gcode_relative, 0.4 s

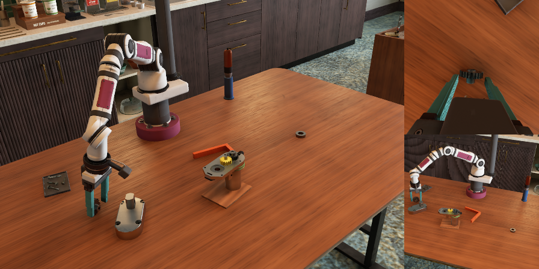R 308 -396 34, -18 -10 -98, -50 87 1, 56. Camera 1208 -676 737, -70 52 -49, 61 79 -5

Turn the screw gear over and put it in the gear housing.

G91 G1 X3.2 Y2.2 Z-3.9 A-9.2 B15.9 C-1.5 S55.7
